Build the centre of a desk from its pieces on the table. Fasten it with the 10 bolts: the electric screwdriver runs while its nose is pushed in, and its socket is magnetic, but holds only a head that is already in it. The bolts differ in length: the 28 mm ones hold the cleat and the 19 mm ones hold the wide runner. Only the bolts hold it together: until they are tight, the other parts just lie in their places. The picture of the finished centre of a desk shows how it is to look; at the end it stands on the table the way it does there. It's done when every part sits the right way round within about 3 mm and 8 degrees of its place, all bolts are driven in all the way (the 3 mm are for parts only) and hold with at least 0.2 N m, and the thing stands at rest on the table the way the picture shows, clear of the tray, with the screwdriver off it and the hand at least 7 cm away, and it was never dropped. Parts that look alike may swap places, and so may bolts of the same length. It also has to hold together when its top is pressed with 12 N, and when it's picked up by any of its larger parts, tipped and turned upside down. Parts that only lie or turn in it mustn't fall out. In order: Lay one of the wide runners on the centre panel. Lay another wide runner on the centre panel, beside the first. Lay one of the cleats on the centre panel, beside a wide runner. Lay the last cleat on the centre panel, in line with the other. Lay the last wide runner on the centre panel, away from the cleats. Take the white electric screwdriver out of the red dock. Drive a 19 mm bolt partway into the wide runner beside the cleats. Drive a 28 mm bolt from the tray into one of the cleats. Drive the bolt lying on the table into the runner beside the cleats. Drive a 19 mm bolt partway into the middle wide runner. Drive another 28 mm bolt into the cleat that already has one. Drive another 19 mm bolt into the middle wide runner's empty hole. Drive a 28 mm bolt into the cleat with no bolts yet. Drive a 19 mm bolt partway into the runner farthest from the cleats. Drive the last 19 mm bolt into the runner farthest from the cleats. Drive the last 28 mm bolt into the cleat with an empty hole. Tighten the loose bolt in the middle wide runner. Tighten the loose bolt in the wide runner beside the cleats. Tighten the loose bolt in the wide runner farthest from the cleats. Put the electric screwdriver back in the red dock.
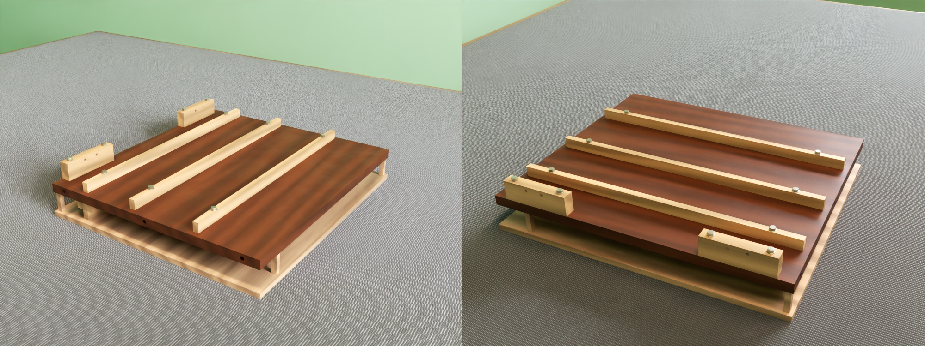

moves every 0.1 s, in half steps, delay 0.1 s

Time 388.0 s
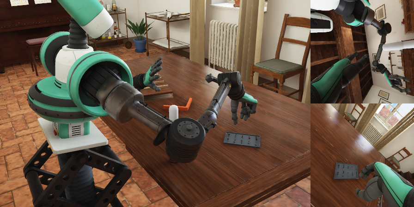C524 R573639515500600501576499565036t514521624i523572626m506572626r490540566l479539559e513608427 L509610548596502471521566572049t569413586i535354593m505343598r477352593l450376582e400610627

L492498469461514520500e518518492
L490500456440522532500
L490498445419528541500e535538479
L490500444402532550500e540546470
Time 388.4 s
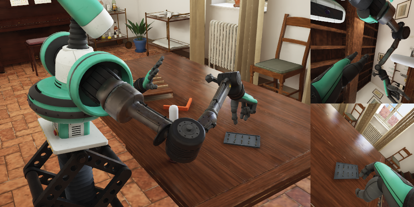C524 R573639515500600501576499565036t514521624i523572626m506572626r490540566l479539559e513608427 L507610540591506459514589543049t569413586i535354593m505343598r477352593l450376582e403614625

L494506445391534557500e541552462
L497516448385532561500e540556453
L500528451385528565500e540556448
L502542452390524565500e537554445
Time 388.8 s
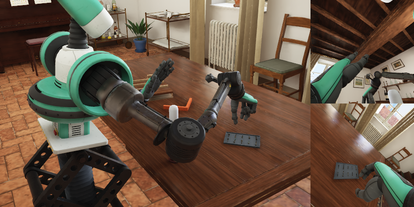C524 R573639515500600501576499565036t514521624i523572626m506572626r490540566l479539559e513608427 L506612528576497436475590465049t569413586i535354593m505343598r477352593l450376582e412625618

L502554452399518562500e533548444
L499558455414512556500e525540447
L493554459432508548500e518532455
L493544466451506538500e515524465
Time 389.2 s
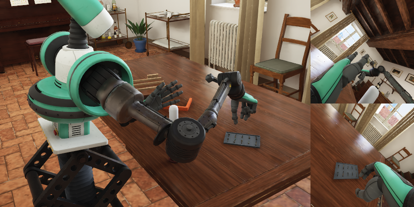C524 R573639515500600501576499565036t514521624i523572626m506572626r490540566l479539559e513608427 L506622518573482434440530426049t569413586i535354593m505343598r477352593l450376582e419635606

L494530476470502525500
L498514489487500512500e506506489
L499504497
hold
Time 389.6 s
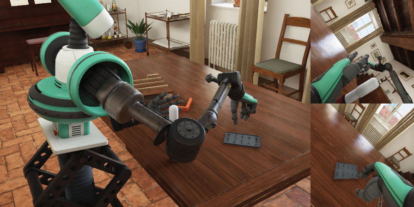C524 R573639515500600501576499565036t514521624i523572626m506572626r490540566l479539559e513608427 L505628514575480437436505423049t569413586i535354593m505343598r477352593l450376582e421638601

hold
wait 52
L501498498
L503498492
L507496481
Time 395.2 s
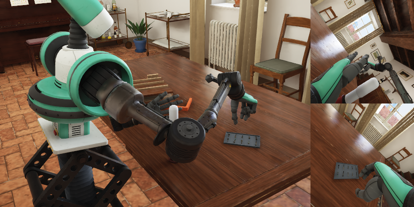C524 R573639515500600501576499565036t514521624i523572626m506572626r490540566l479539559e513608427 L505628514575480436436506423049t569413586i535354593m505343598r477352593l450376582e421638601

L511494468
L515492457
L516492450
L515490452500502500500e529510459
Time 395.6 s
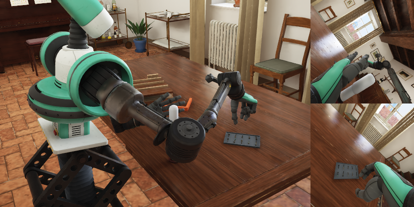C524 R573639515500600501576499565036t514521624i523572626m506572626r490540566l479539559e513608427 L507627508575480436436506423049t569413586i535354593m505343598r477352593l450376582e425640595

L514492460
L514496467
L510496472
L509496476
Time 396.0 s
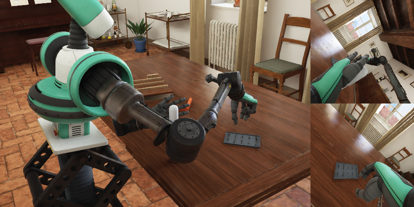C524 R573639515500600501576499565036t514521624i523572626m506572626r490540566l479539559e513608427 L510625499574480436436506424049t569413586i535354593m505343598r477352593l450376582e430642587

L506496483
L504498489
hold
hold
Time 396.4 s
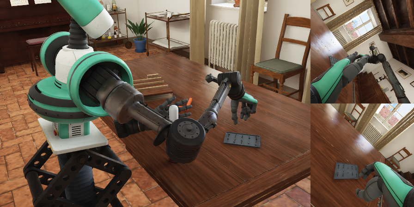C524 R573639515500600501576499565036t514521624i523572626m506572626r490540566l479539559e513608427 L512625495574480436435506424049t569413586i535354593m505343598r477352593l450376582e432643583

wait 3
Li499501501
Lt499498499i497512511m500505506r500502502
Lt498496497i492536519m500526519r503514513l502504505
Lt496494496i491553512m499553520r507540521l509522516
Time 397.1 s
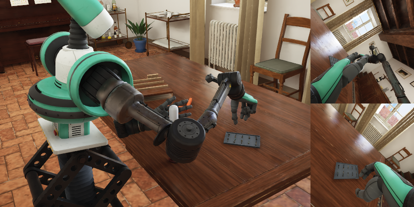C524 R573639515500600501576499565036t514521624i523572626m506572626r490540566l479539559e513608427 L512625495574480436435506424046t569412586i533358597m505345599r477353594l450376582e432643583

Lt495495497i493548499m499557505r508556511l515542514
Lt497496498i496527493m500540496r506546499l513541504
Lr503525494l508528494
Lt500499499i500503498m500508497r501510497l503513495
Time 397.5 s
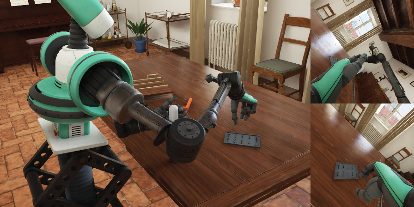C524 R573639515500600501576499565036t514521624i523572626m506572626r490540566l479539559e513608427 L512625495574480436435506424000t564406582i524416606m505408614r485410611l465417597e432643583

Lt500499498r501506497l501506498
Li500502499m500504497r500505497l501505498
Li499513493m500515492r501515491l500503498
Li499513493m500514492l500501499
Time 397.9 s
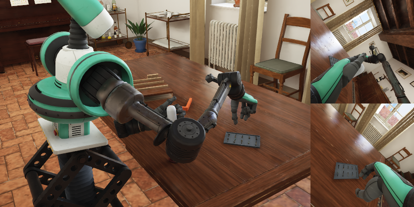C524 R573639515500600501576499565036t514521624i523572626m506572626r490540566l479539559e513608427 L512625495574480436435506424000t564404580i523420604m505416611r487422606l468430592e432643583

Li500512492m500513491r501512491
Li500499501m500511490r500510490
Lm500510490r500509490
Lm500509489r500500501
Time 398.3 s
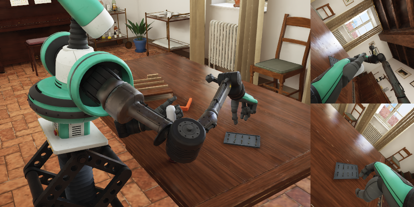C524 R574639515500600501576500565036t514521624i523572626m506572626r490540566l479539559e513608427 L512625495574480436435506424000t565404580i523431598m505434599r488439594l468431591e432643583

Li500503498m500501499r500501499l501505496
Li500503498m500501498r500502498
Li500504498m501502498r500502498l501504497
Li500504497r500502498l500503498
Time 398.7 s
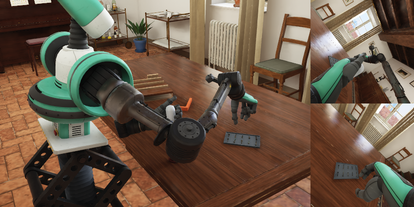C524 R574639515500600501576500565036t514521624i523572626m506572626r490540566l479539559e513608427 L512625495574480435435506424000t565404580i523431599m505439595r488441592l469434588e432643583

L498500499i500504497m500503497r500503497l500504498
L500500500i500505496m500503496r500503496l500504498
L502500501i500505495m500504495r500503496l501504497
L504500501i500505495r501503496l501504497
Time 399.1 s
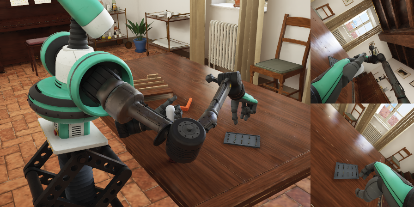C524 R574639515500600501576500565036t514521624i523572626m506572626r490540566l479539559e513608427 L513625495574480435435507424000t565404580i523436596m505442593r487444590l469438587e432643583

L505500504i500505496m499503495r501503496e506496500
L505498504m499503496l500503498
L505496504i499504496m499503496r499502497
L506496502m500503496r500502497
